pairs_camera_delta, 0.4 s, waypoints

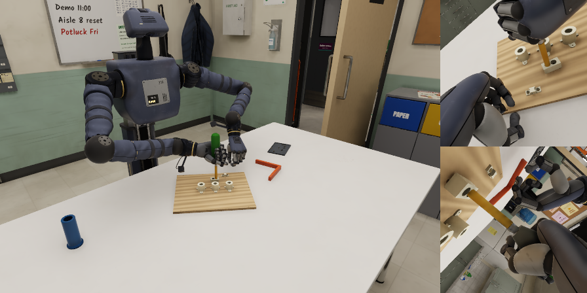R 29 60 1081, 76 34 -55, 63 -18 76, 0, tips 37 65 102, 20 34 73, 5 33 73, -9 29 69, -21 28 68. L 51 87 1241, -15 93 34, -33 -38 87, 4, tips 18 -33 106, 18 -61 108, 6 -44 74, -10 -40 66, -21 -39 59. Camera 624, 0 -91 -41

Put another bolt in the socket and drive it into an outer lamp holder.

R: position x=-1 y=+3 z=+2 rotation rx=-0.3 ry=-0.1 rz=+0.0 thumb thumb_x=-3 thumb_y=+6 thumb_z=-3 index index_x=+3 index_y=+11 index_z=-17 middle middle_x=-1 middle_y=+9 middle_z=-18 ring ring_x=-1 ring_y=+14 ring_z=-19 little little_x=-2 little_y=+13 little_z=-21 | L: position x=+0 y=+0 z=+0 grip=-1 thumb thumb_x=+0 thumb_y=+0 thumb_z=+0 index index_x=+0 index_y=+0 index_z=+0 middle middle_x=+0 middle_y=+0 middle_z=+0 ring ring_x=+0 ring_y=+0 ring_z=-1 little little_x=+0 little_y=+0 little_z=+0
